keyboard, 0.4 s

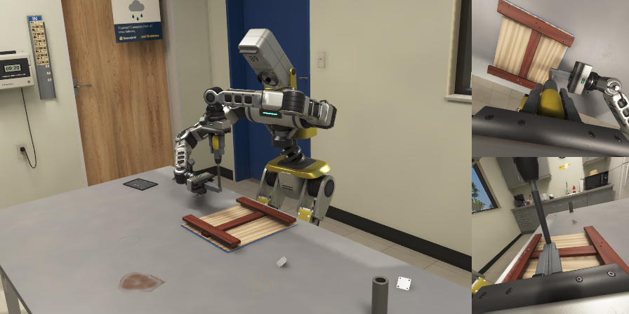R -102 655 1773, 74 9 -67, -67 0 -74, 0. L -95 498 1765, -1 100 0, -75 0 67, 34. Base. Camera 1529, -1 29 96, 100 5 0

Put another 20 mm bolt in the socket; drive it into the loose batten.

L> x10
